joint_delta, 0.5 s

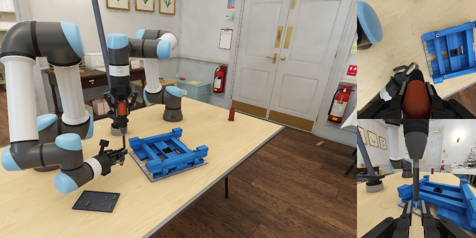R joints -27 19 132 69 42 5, 359 -220 105, -26 96 -8, 96 26 0, 16. L joints 53 25 67 92 90 23, 353 -199 295, 0 0 -100, 50 87 0, 36. Camera 1106 -685 624, -62 69 -38, 73 68 4

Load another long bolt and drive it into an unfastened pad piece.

R481493478501541426500 L501495479474500501465
